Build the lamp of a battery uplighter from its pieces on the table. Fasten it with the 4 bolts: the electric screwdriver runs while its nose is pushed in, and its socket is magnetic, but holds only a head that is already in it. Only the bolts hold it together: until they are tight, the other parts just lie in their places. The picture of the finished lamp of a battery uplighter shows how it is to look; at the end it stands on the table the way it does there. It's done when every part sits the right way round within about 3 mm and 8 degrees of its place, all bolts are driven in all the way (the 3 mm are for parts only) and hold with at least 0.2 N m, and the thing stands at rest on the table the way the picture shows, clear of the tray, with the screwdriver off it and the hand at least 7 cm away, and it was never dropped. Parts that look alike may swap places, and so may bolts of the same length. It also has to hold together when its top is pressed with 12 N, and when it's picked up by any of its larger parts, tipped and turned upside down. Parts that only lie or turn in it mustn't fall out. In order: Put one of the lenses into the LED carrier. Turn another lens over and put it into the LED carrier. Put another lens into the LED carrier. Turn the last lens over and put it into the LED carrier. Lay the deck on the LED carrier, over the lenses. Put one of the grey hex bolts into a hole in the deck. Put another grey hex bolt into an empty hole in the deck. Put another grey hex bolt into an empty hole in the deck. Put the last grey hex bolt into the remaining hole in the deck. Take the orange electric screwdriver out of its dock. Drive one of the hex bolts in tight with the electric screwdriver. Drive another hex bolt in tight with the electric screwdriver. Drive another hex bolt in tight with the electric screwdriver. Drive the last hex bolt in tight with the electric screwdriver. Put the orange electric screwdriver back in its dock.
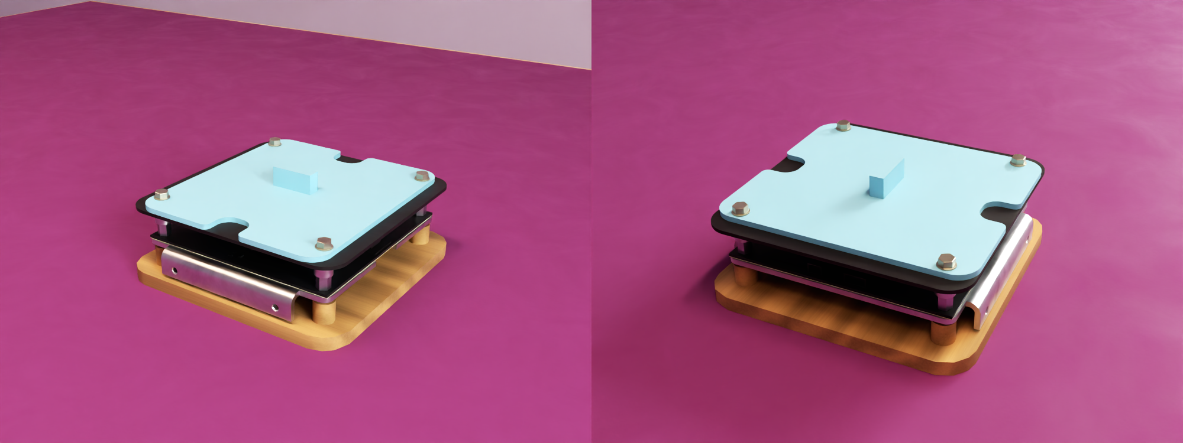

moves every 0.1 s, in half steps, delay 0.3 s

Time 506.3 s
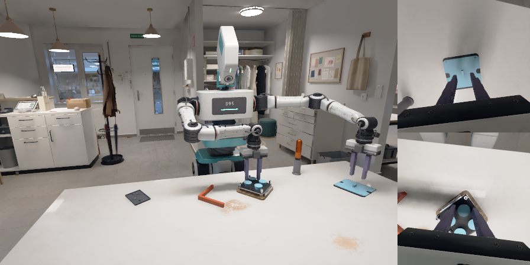C514 R568625497500600501599499512048e494557486 L696619490499600500550500414040e673532558

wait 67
L500500500500500500491
R500488500 L500510500
R500470500500500500504 L499524503500500500480e500500496
R494446501 L495538503
R482426502500500500505 L492546503
R455438495 L494540501
R426464487500500500509 L498526501
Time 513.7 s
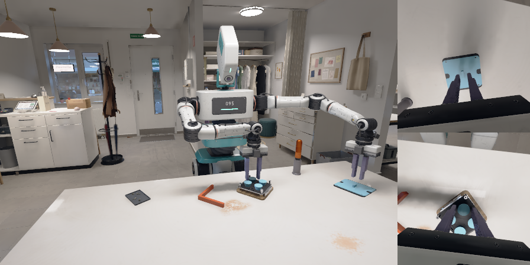C514 R568620497501600501599499512048e493553486 L696622490499600500550500414020e673532557

R407488483 L497518499
R401496481501498502504 L496516498499498498480
R401498481 L499512498
R402498483501498502504 L500504500500500500500
R401500484
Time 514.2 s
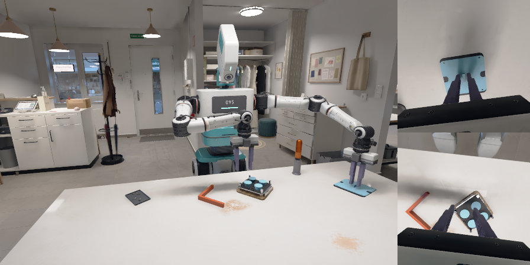C514 R551609494501600500599499512061e473549484 L694631490499600500550500414020e672535555

R397502482501500502504
R396504484
R398504488498498501504
R400504487
R402502483501498502504
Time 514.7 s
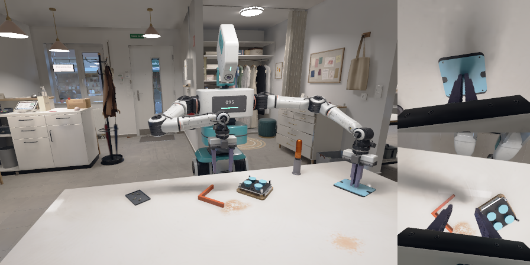C514 R523609489501600501599499513069e445548493 L694632490500600500551500414007e672535555

R404500482
R402500483501500502504
R403502487
R403500487499500503505
R402498486498498501500
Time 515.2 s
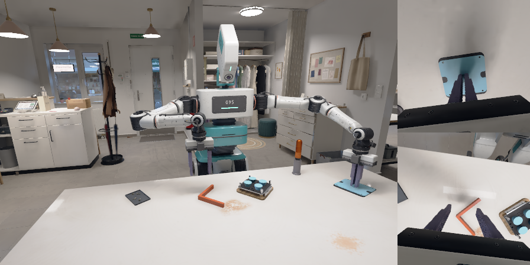C514 R496610485501600501599499515081e422544510 L694632490500600500551500414007e672535555

R400500487500498500504
R400500487
R402498486499500503504e474488561
R402500486 Le499498498
R400500487500498500504e483490553
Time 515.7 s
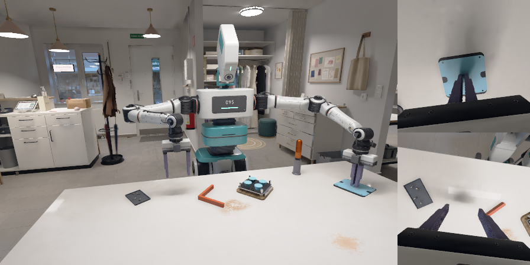C514 R469610481501600501599499516090e409537530 L694632490500600500551500414007e672535555

R399504485e488498545 Le499496498
R401508484
R408510481
R419526487
R443534491499498503500
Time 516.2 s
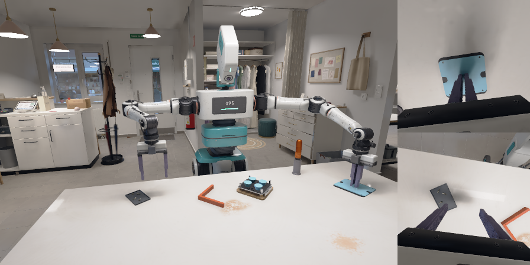C514 R442611477501600501599499517098e405534544 L694632490500600500551500414007e672535555

R467534497499498503505
R488522500
R497508499
R500502500
R500500500500500500505
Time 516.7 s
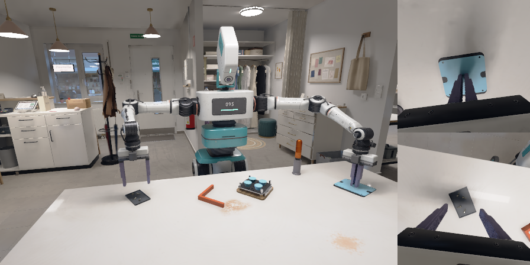C514 R426618474501600501598499518098e405533545 L694632490500600500551500414007e672535555

R500500500500500500505
R500500500500500500505
R500500500500500500497
hold
hold
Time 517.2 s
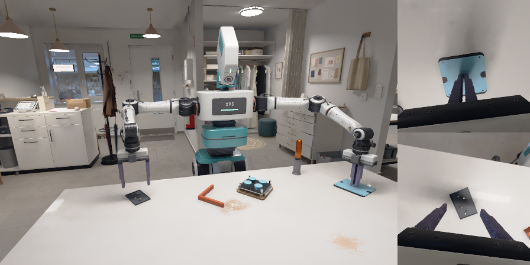C514 R426618474500600501598500518103e405533545 L694632490500600500551500414007e672535555

hold
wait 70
L500486500
L500468500
L500442500
L500418500500498500500
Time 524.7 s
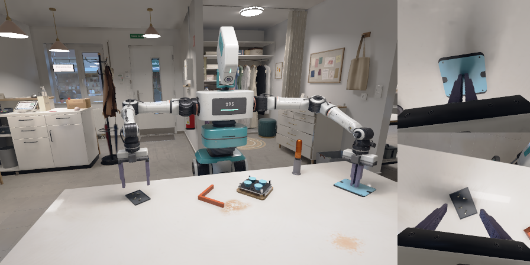C514 R426618474500600501598500518100e405533545 L694631490500600500551500414007e672535555

L480414498500496500500
L451428497503494501500
L423456494503492501500
L406482493500492500500
L400500491500492500500e498488497
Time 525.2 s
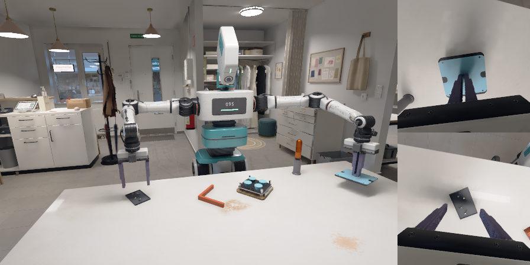C514 R426618474500600501598500518100e405533545 L691613490500600499553500415007e674528561

L399504490501492502500
L398504491501492502500
L397504493499490503500
L398498495499490503500e489486474
L396496496501492502500
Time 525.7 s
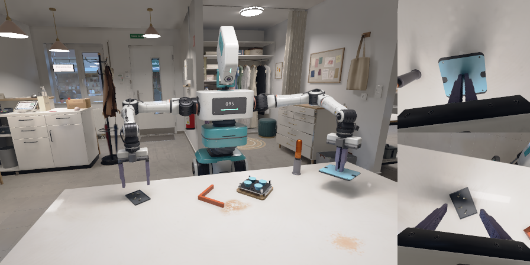C514 R426618474500600501598499518100e405533545 L665610487501600501559500419007e673526559

L396496496500492500500
L396494496500490500500
L398494495499490503500e473484453
L399498492499490503500
L399500492500492500500
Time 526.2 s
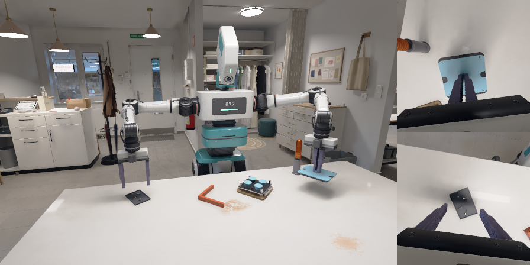C514 R426618474500600501598500518100e405533545 L637610486501600500566500425007e668522549

L399500492500492500500
L401500493499492503500e454488444
L402500495499490503500
L404500496500490500500
L402502495500492500500
